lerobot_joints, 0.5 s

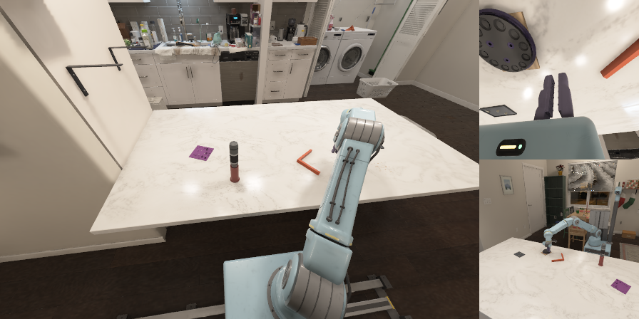R joints 34 55 -5 59 -17 78 -47, 597 -396 834, 1 0 -100, 24 97 0, 8. Torso joints 407. Base. Camera 21 175 1397, 71 -8 -70, -12 -99 0
{"j1.pos": 34.1, "j2.pos": 55.0, "j3.pos": -5.3, "j4.pos": 58.8, "j5.pos": -17.2, "j6.pos": 78.2, "j7.pos": -47.2, "grip.pos": 11, "t1.pos": 406.5, "forward.pos": 0.0, "left.pos": 0.0, "turn_left.pos": 0.0}

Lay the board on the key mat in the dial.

{"j1.pos": 21.3, "j2.pos": 48.6, "j3.pos": -10.9, "j4.pos": 69.6, "j5.pos": -11.5, "j6.pos": 73.5, "j7.pos": -17.8, "grip.pos": 12, "t1.pos": 406.5, "forward.pos": 0.0, "left.pos": -0.1, "turn_left.pos": 0.0}
